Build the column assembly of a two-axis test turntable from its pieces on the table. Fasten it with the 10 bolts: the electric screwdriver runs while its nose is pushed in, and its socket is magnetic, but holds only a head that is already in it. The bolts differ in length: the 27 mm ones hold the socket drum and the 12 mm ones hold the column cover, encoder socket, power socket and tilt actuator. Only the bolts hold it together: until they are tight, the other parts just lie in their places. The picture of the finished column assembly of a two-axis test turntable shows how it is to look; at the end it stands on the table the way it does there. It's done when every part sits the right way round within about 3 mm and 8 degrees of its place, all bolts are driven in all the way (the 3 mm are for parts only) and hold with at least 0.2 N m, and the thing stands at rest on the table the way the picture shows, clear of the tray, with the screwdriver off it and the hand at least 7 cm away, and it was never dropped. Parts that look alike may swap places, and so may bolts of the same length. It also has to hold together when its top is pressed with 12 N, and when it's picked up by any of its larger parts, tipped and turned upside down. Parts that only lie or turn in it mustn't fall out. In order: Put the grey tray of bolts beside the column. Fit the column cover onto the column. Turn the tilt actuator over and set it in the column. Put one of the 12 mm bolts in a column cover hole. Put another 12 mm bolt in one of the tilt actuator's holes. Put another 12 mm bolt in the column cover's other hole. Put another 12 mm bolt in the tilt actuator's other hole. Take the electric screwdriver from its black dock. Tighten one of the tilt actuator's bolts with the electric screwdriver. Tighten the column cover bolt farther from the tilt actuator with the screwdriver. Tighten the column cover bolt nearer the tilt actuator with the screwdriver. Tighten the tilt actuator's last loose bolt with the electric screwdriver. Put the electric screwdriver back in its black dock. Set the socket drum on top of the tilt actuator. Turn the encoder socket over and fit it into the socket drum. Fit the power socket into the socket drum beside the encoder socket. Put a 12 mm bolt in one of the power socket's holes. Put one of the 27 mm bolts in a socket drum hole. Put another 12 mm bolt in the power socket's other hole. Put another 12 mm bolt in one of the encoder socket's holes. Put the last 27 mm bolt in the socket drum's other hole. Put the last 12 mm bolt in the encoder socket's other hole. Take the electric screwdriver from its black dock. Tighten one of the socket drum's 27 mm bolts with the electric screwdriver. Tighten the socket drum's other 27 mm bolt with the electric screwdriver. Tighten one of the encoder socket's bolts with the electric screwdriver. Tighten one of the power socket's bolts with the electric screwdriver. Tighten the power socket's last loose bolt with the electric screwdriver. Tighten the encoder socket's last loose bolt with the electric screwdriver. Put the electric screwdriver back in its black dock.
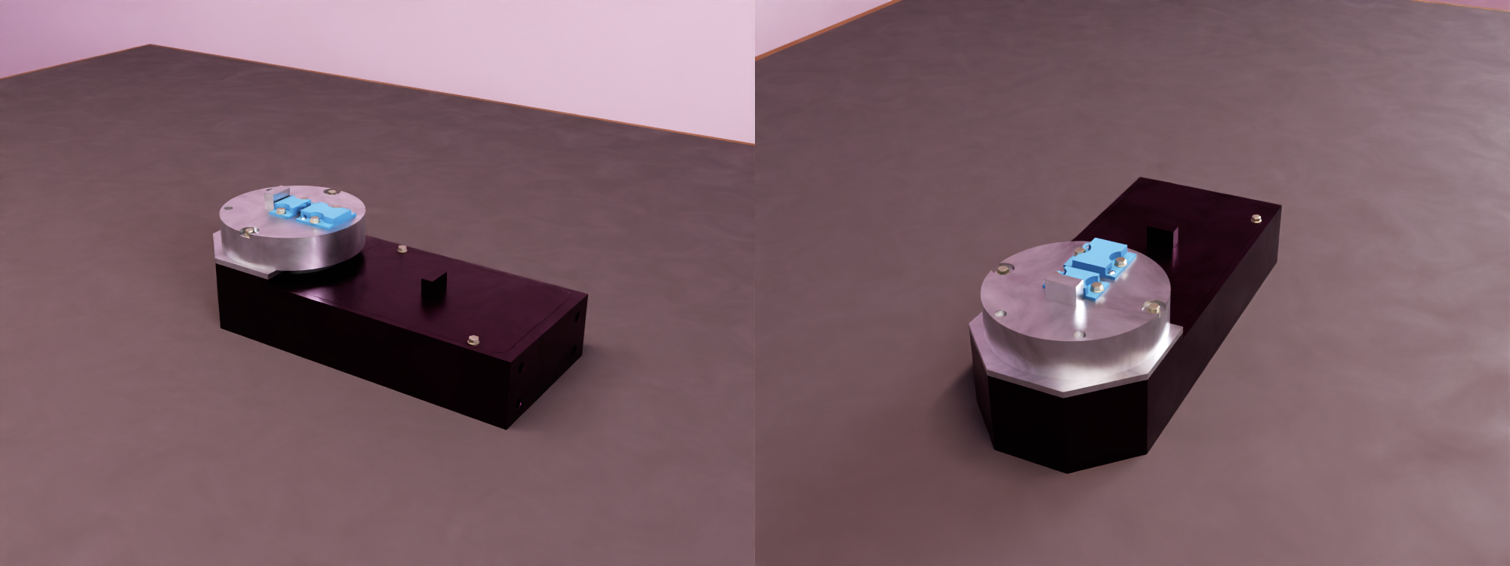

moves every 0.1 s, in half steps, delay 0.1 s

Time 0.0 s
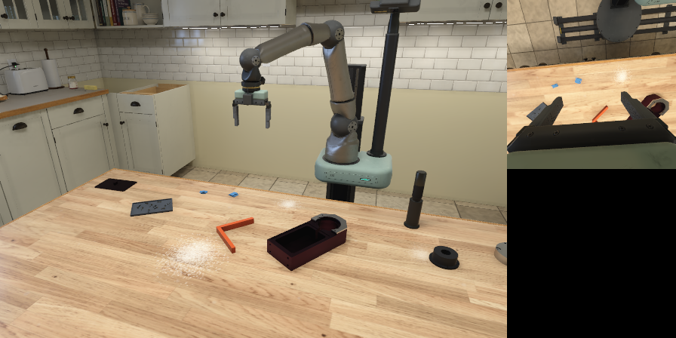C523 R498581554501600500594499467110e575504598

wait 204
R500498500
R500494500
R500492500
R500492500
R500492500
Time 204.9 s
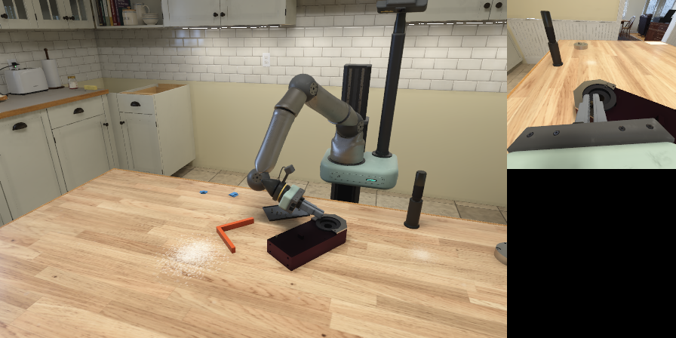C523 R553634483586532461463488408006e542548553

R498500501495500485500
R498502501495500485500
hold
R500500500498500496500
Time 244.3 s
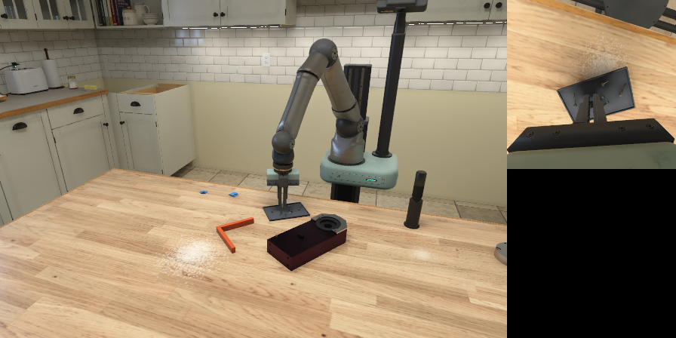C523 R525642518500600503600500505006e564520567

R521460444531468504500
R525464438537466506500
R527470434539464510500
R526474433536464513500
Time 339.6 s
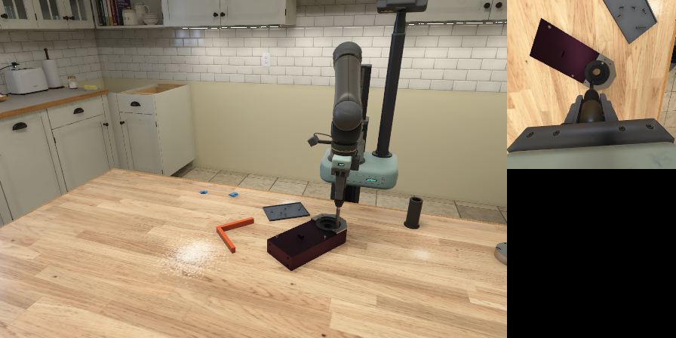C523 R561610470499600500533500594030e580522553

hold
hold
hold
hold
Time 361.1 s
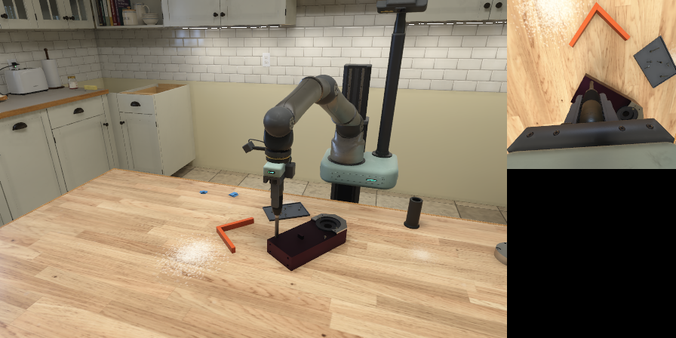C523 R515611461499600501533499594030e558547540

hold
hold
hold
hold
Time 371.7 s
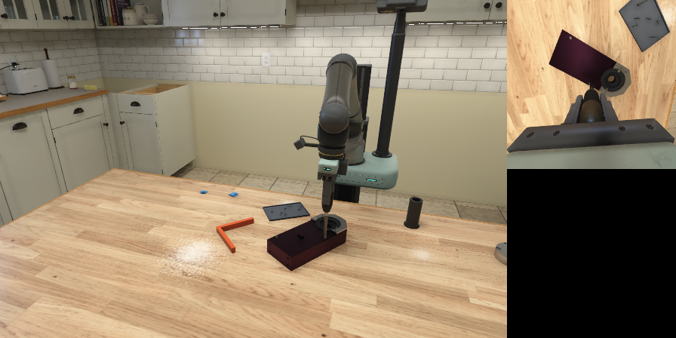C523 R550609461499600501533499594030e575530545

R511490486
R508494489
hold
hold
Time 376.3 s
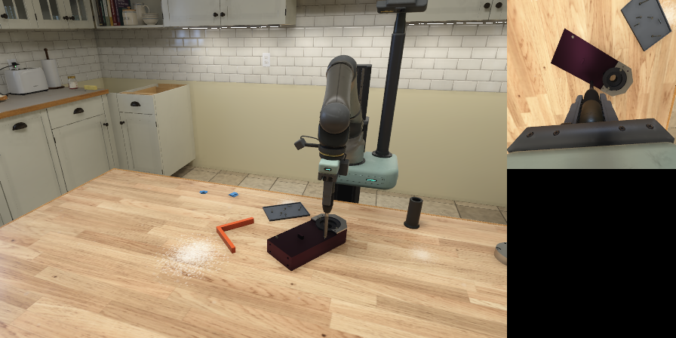C523 R550609459499600501533499594030e575532544

R500500496
hold
R500500496
hold
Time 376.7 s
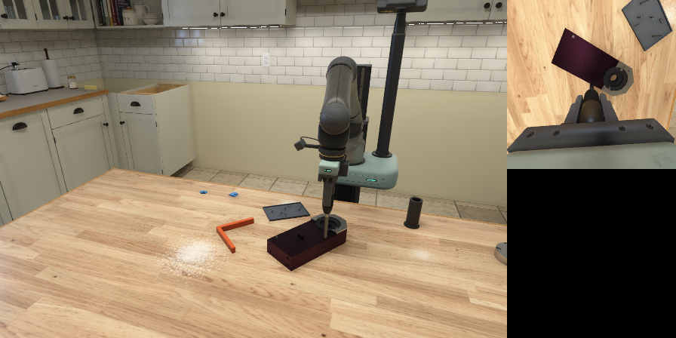C523 R550609458499600502533499594030e575533543

R501498502
hold
hold
hold
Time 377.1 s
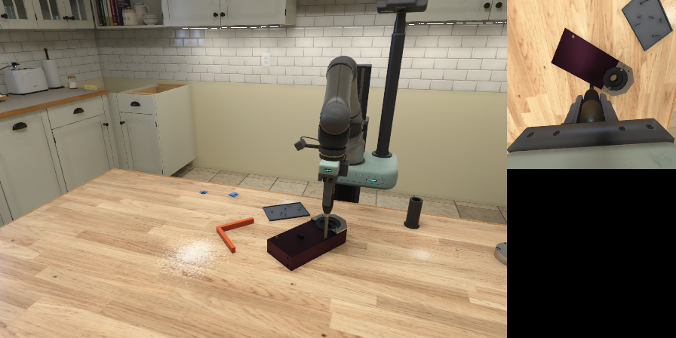C523 R550609459499600501533499594030e575532544

hold
hold
hold
hold
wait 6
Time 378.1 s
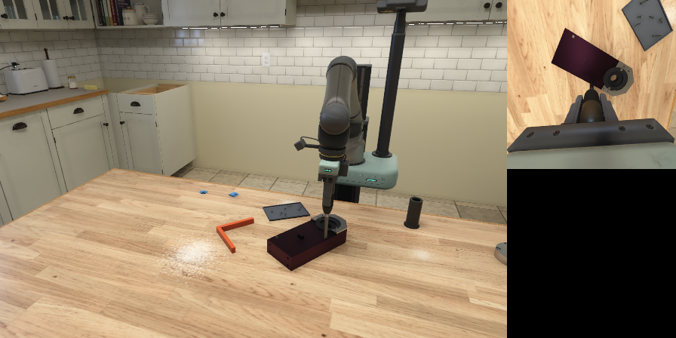C523 R550609459499600501533499594030e575532544

hold
hold
hold
hold
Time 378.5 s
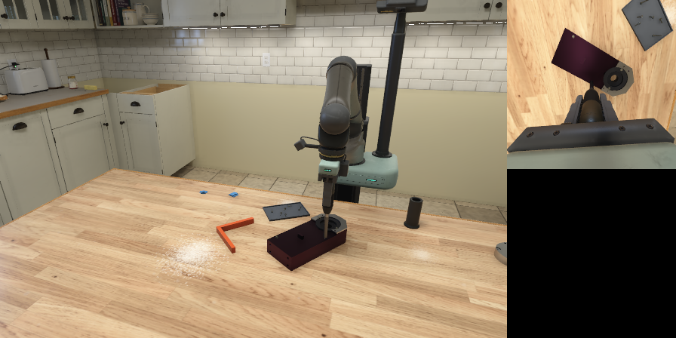C523 R550609459499600501533499594030e575532544

hold
hold
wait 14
R500500500
R500502500
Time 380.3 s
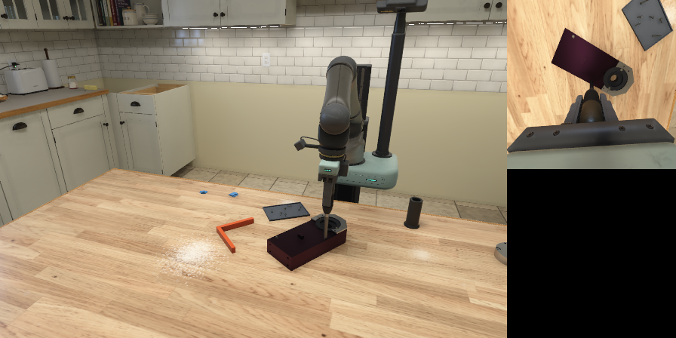C523 R550609459499600501533499594030e575532544

R500504500
R500504500
R500508500
R500510500
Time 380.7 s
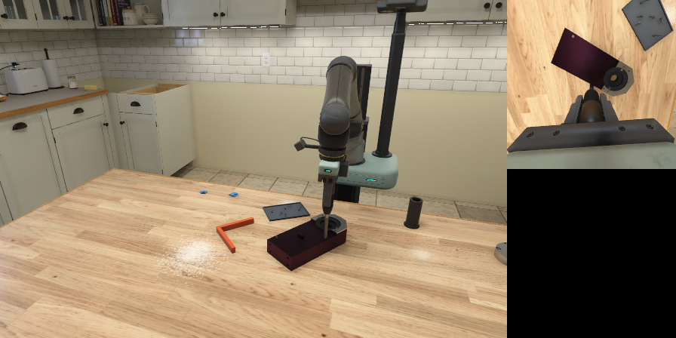C523 R550610459499600501533499594030e575532544

R500510500
R500510500
R500510500
hold
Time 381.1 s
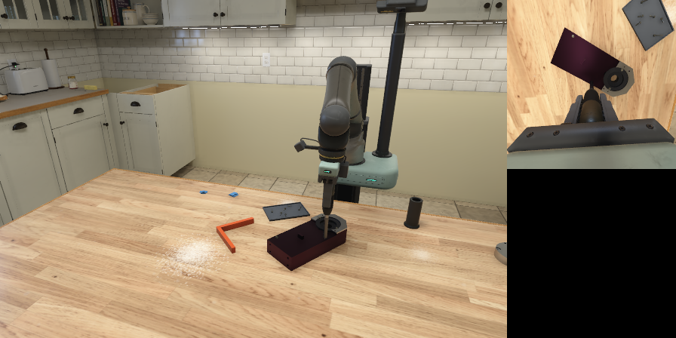C523 R550610459499600501533499594030e575533543

hold
hold
hold
R500510500
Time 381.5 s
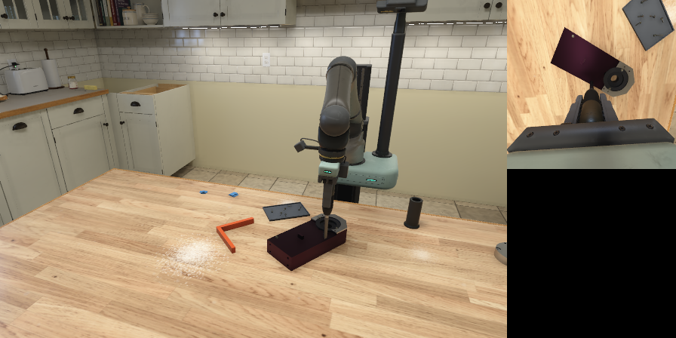C523 R550610459499600501533499594030e575533543

hold
hold
hold
hold
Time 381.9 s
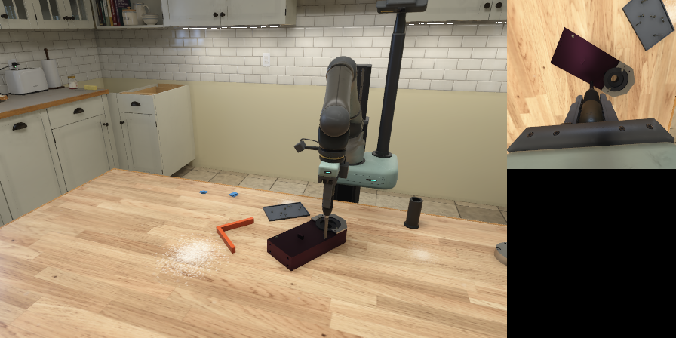C523 R550610459499600501533499594030e574533543

hold
R500510500
hold
hold
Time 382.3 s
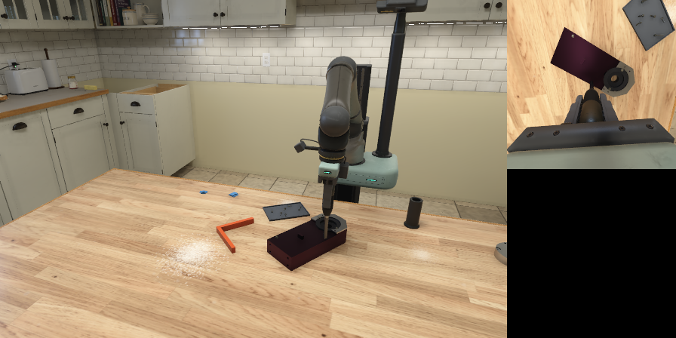C523 R550611459499600501533499594030e574533543

hold
hold
hold
hold
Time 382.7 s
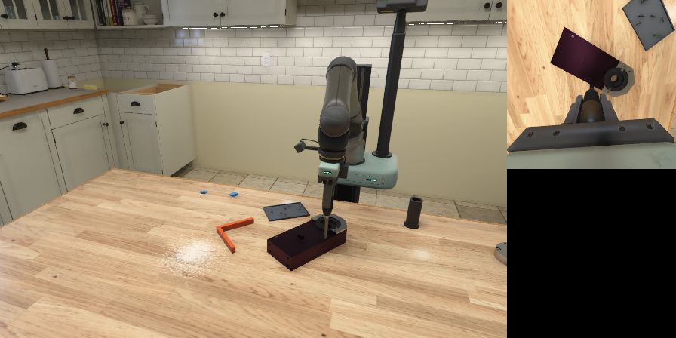C523 R550611459499600501533499594030e574533543

R500510500
hold
hold
hold
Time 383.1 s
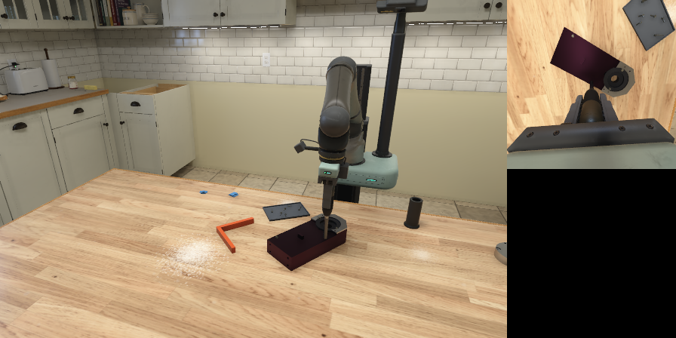C523 R550611459499600501533499594030e574533543

hold
R500510500
hold
hold
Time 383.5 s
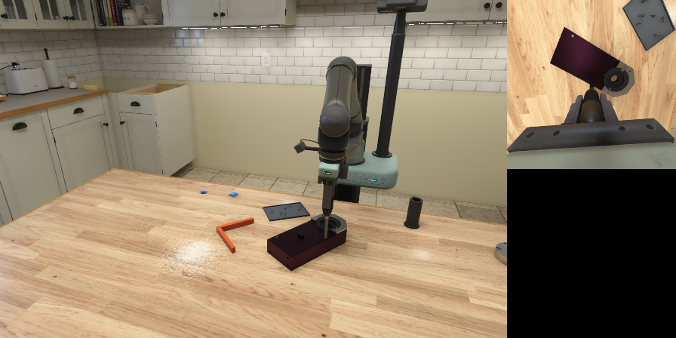C523 R550611459499600501533499594030e574533543

hold
hold
hold
hold
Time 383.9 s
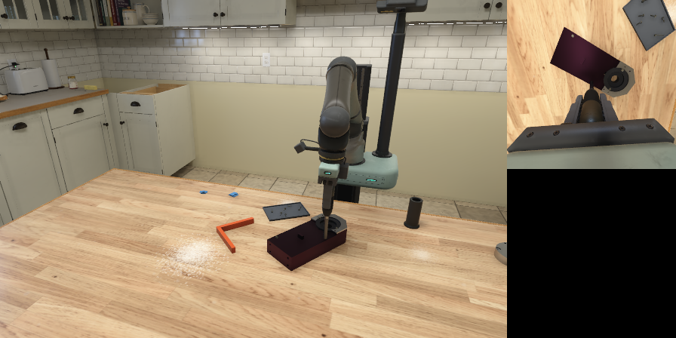C523 R550611459499600501533499594030e574533543

hold
hold
R500510500
hold
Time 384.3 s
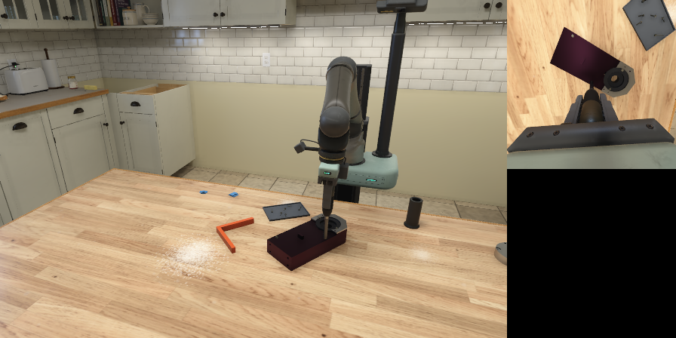C523 R550611459499600501533499594030e574533543

hold
hold
hold
hold
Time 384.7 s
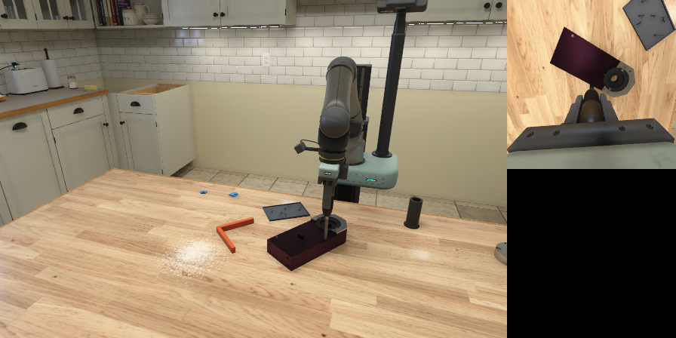C523 R550611459499600501533499594030e574533543

hold
hold
R500510500
hold
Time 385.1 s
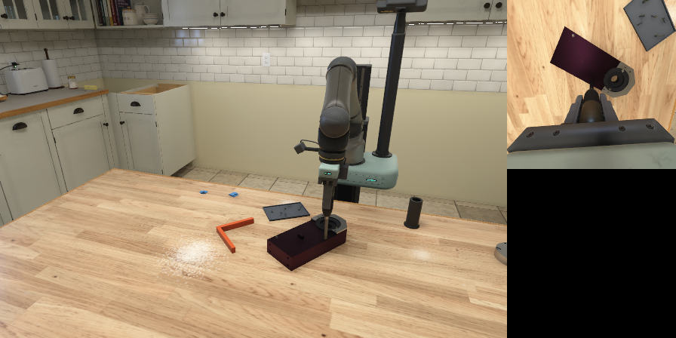C523 R550611459499600501533499595030e574533543

hold
hold
hold
hold
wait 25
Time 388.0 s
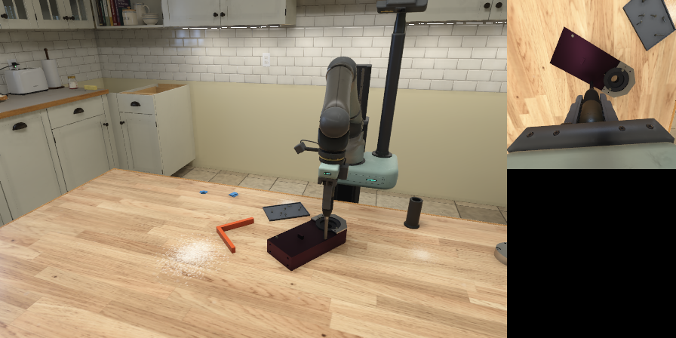C523 R550611459499600501533499594030e574533543

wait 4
R500506500
R500502500
R500498500
R500492500
R499486503
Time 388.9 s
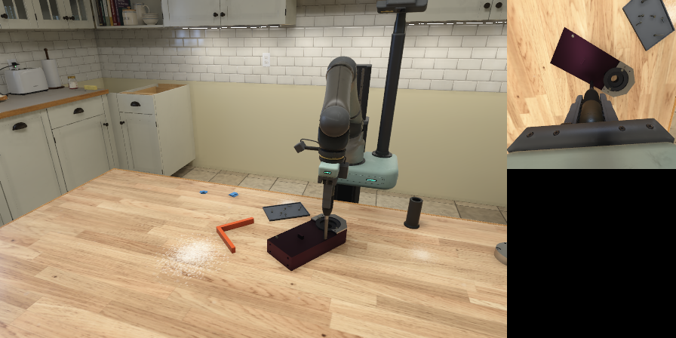C523 R550611459499600501533499594030e574533543

R502474513
R502468526
R504472543
R504476561
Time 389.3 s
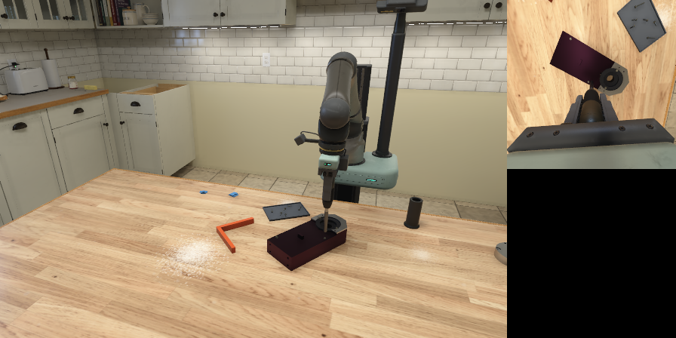C523 R550605464499600501533499594030e576527549

R505484572
R507496571
R506504560
R504508543
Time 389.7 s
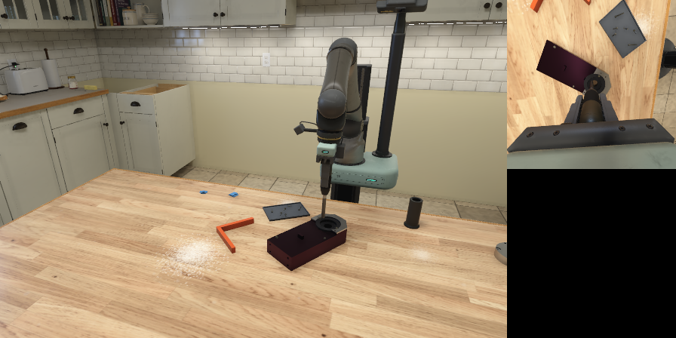C523 R552604480499600501533500594030e578517561

R501510524
R501508511
hold
R500500500
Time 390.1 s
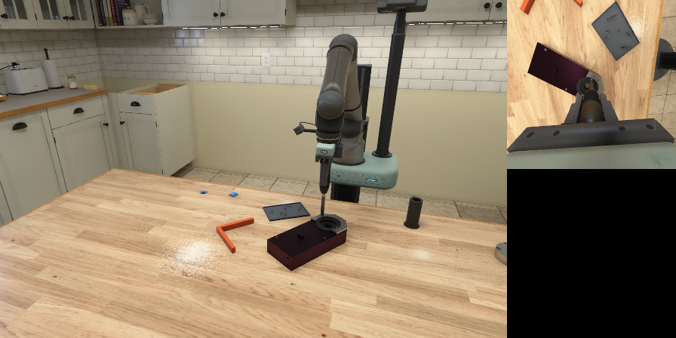C523 R552606483499600501533499594030e579516563

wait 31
R493500499
R486502498
R484504499
R484504499
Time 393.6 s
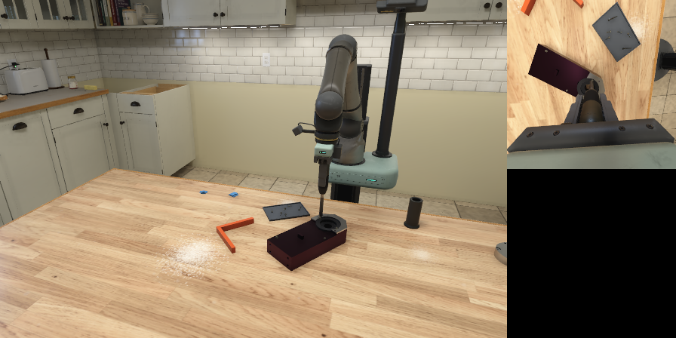C523 R550606482499600501533499594030e578517562

R488504499
R496506500
R501506502
hold
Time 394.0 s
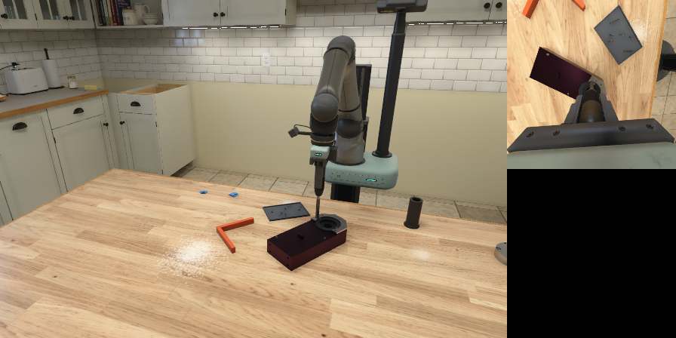C523 R548608482499600501533499594030e577517562

R503498501
R504498503
R504498503
R503498501
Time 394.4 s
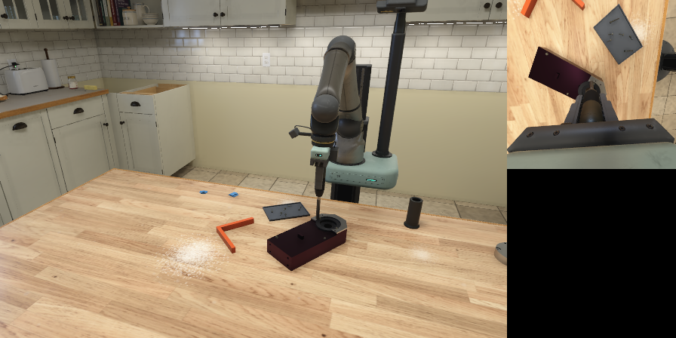C523 R549608483499600501533499594030e577517562

R502494499
R500492500
R503490501
R507492501
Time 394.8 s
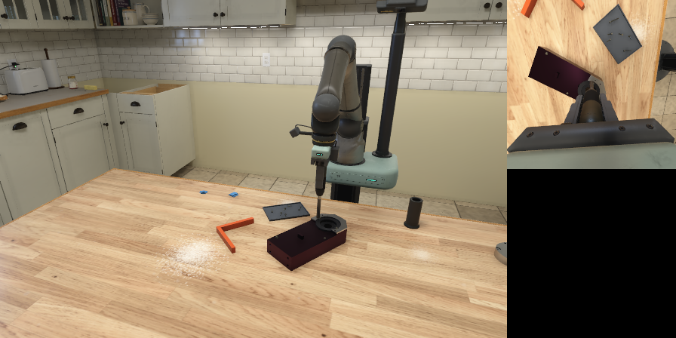C523 R549607483499600501533499594030e577517562

R513494500
R513494500
R509496500
hold
